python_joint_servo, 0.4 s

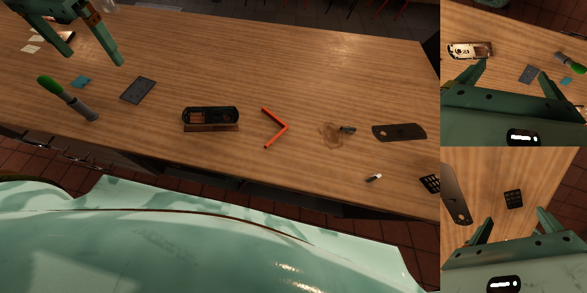R joints 51 83 -39 68 119 -108 -102, 411 -663 122, 0 0 -100, -88 -48 0, 92. L joints 116 73 -78 121 165 -143 108, 392 341 309, 0 0 -100, 0 100 0, 110. Torso joints 253. Base. Camera 161 14 504, 40 9 -91, 23 -97 0
right.servo_j([0.884, 1.440, -0.673, 1.182, 2.071, -1.884, -1.776])
right.gripper.move(0.092)
left.servo_j([2.032, 1.277, -1.354, 2.106, 2.871, -2.495, 1.877])
left.gripper.move(0.110)
torso.move(0.253)
base.move(0.000, 0.000, 0.000)

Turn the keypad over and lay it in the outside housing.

right.servo_j([0.780, 1.398, -0.696, 1.142, 1.992, -1.691, -1.877])
right.gripper.move(0.078)
